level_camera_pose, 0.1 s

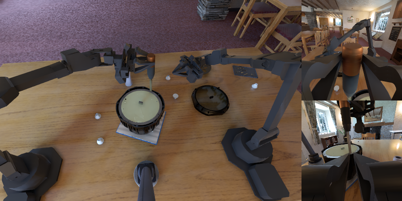R 113 450 485, -89 3 -45, -45 3 89, 7. L 3 327 414, 100 7 0, 0 1 -100, 31. Head -6 54. Camera 659, 0 81 59, 100 0 0
R528613371411503455455503589007 L501582353600507500500501400031 E500500

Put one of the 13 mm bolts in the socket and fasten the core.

L501582353600507499499502400026
